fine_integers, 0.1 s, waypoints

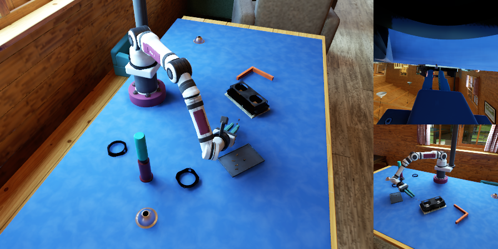R 428 -101 27, 19 92 -35, -98 21 1, 12. Camera 486 -901 814, -22 67 -71, 95 31 0
42807,-10120,2665,-12835,15892,8950,1204

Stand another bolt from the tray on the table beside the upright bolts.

42918,-10568,3092,-12902,15953,8864,1204
